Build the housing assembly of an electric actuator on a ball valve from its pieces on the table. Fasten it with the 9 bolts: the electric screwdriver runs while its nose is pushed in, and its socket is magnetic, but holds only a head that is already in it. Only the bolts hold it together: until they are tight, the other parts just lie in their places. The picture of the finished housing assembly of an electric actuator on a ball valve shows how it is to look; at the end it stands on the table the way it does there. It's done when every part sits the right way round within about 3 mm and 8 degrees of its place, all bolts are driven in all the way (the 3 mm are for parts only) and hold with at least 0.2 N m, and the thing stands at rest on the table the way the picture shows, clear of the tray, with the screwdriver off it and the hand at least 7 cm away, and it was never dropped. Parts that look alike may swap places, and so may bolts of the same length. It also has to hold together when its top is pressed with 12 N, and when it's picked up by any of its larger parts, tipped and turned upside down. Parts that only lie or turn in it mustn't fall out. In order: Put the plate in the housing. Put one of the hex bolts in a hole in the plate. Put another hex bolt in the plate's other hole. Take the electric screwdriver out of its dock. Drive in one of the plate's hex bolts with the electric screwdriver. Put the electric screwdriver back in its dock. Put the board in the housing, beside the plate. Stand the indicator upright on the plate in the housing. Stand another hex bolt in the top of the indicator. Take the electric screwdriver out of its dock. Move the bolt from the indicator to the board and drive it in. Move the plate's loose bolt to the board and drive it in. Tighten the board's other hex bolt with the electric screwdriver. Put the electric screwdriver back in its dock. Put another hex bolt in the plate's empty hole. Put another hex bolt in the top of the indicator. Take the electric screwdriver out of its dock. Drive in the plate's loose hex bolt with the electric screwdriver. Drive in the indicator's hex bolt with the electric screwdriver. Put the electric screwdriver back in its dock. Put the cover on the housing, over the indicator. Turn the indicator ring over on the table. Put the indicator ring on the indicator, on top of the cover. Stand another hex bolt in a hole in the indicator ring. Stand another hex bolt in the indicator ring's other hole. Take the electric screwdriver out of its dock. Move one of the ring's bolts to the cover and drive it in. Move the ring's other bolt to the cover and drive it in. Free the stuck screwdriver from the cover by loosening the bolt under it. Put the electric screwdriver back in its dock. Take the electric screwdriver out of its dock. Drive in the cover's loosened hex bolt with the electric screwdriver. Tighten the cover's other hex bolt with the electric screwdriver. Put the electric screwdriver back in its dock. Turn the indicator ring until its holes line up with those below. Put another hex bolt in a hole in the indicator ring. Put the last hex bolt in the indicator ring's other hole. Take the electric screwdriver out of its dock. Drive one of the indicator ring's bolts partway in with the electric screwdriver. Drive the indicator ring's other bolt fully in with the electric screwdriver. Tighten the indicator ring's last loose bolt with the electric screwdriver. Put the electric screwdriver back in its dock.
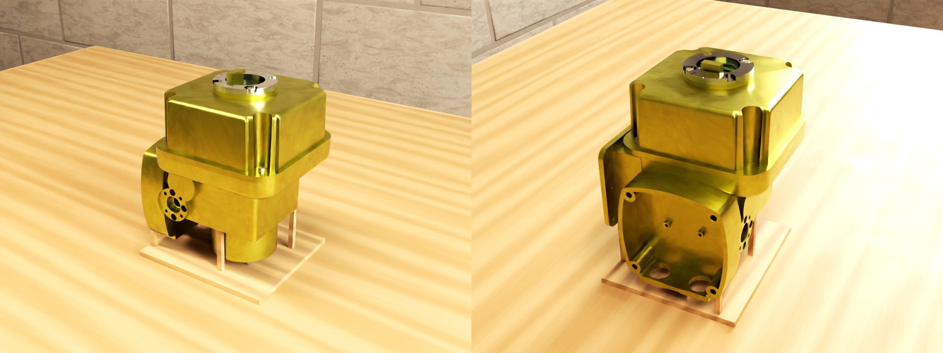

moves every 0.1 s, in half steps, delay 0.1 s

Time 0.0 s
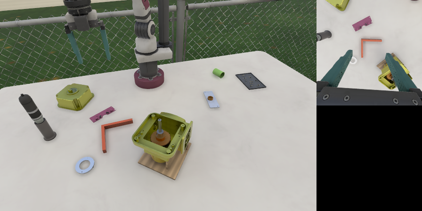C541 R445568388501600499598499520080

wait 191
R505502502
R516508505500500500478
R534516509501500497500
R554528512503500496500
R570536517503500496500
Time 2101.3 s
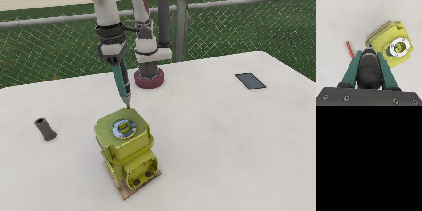C541 R473577356504600496491496400035

hold
hold
hold
hold
hold
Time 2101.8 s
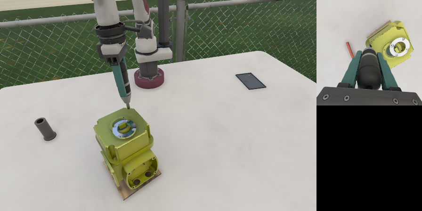C541 R473577356504600496491496401035

hold
hold
hold
hold
hold
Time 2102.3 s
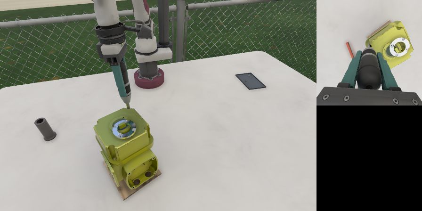C541 R473577356504600496491496400035

hold
hold
hold
hold
hold
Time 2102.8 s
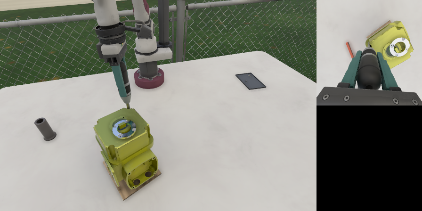C541 R473577356504600496491496401035

hold
hold
hold
hold
hold
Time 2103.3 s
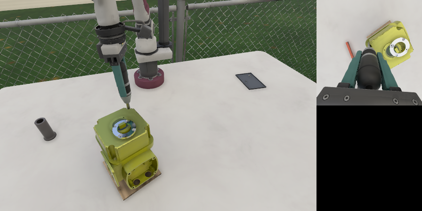C541 R473577356504600496491496401035

hold
hold
hold
hold
hold
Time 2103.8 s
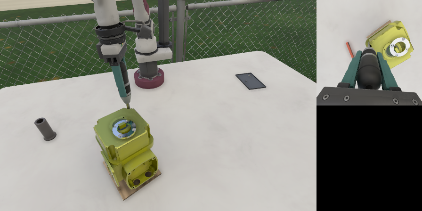C541 R473577356504600496491496401035

hold
hold
hold
hold
hold
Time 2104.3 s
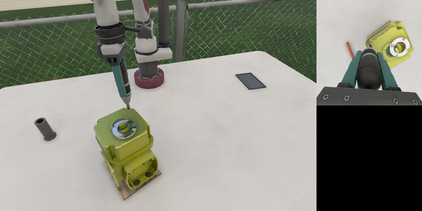C541 R473577356504600496492496400035

hold
hold
hold
hold
hold
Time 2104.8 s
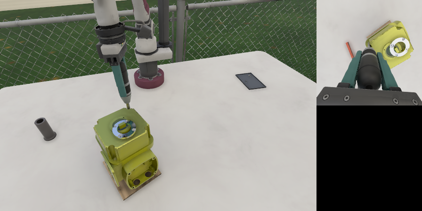C541 R473577356505600496491496400035

hold
hold
hold
R498502501
R498500501
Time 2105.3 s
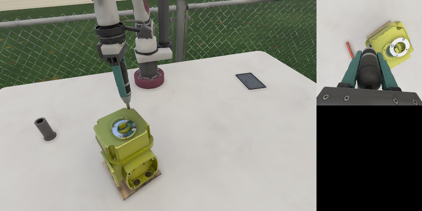C541 R473577356505600496491496400035

hold
hold
hold
hold
hold
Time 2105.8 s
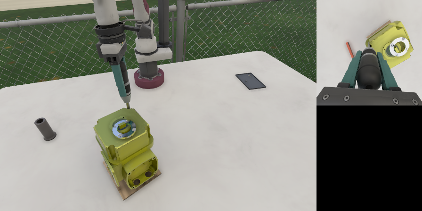C541 R473576356505600495490496401035

hold
hold
hold
hold
R498504501500500500513
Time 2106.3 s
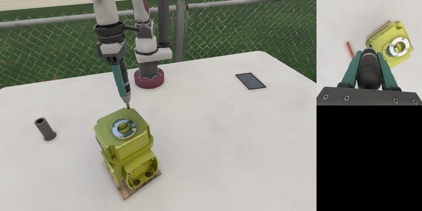C541 R473576356505600495490496401035

hold
hold
R500502500
hold
hold
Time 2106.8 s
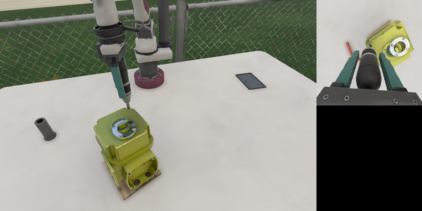C541 R473577356505600495490496401048

hold
hold
hold
hold
hold
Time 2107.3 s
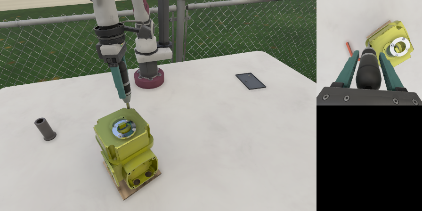C541 R473577356505600495490496401048

hold
hold
hold
hold
hold
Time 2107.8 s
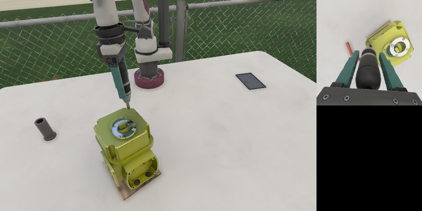C541 R473577356505600495490496401048

hold
hold
hold
hold
hold
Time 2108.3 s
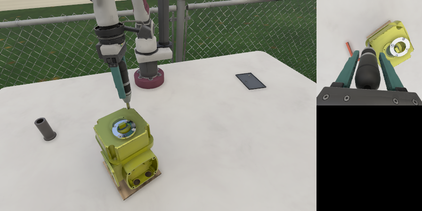C541 R473577356505600495490496401048

hold
hold
hold
hold
hold
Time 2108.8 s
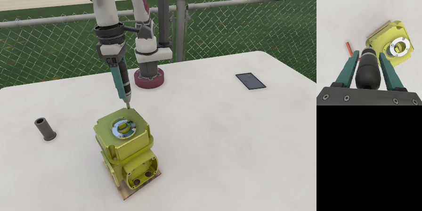C541 R473577356505600495490496401048

hold
hold
hold
hold
hold
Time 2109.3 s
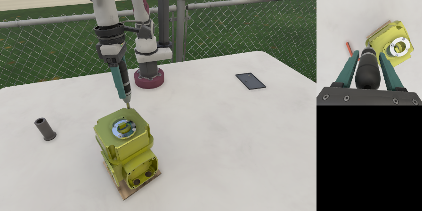C541 R473577356505600495490496401048

hold
hold
hold
hold
hold
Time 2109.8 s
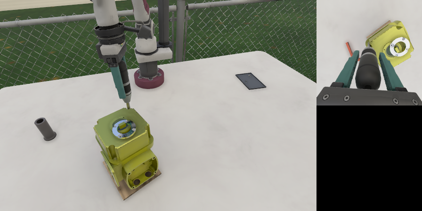C541 R473577356505600495490496401048

hold
hold
hold
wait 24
R500500500499492503503
R501500502498474505500
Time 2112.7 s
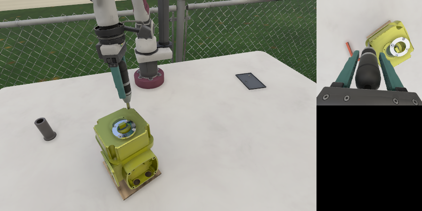C541 R473577356505600495491496400048

R501500502498460505500
R501500502497454504495
R502502499499454503500
R502502499499454503500
R500500500499460503500
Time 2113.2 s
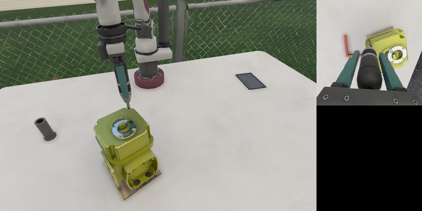C541 R473577356503600495527494404045

R500500500500478500500
R500500500500492500500
hold
hold
hold
